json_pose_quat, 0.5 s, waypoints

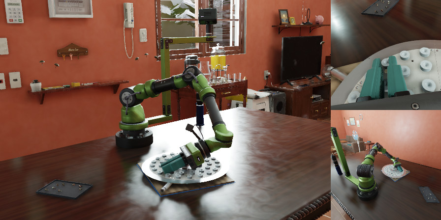R 413 -141 800, -43 -81 -40, -89 45 4, 12. Camera 1256 -786 1228, -77 60 -21, 62 79 -3
{"arm": {"position": [0.413, -0.141, 0.800], "rotation": [0.478, 0.445, -0.707, 0.273], "gripper": 0.012}}

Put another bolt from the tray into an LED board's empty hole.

{"arm": {"position": [0.417, -0.135, 0.818], "gripper": 0.024}}
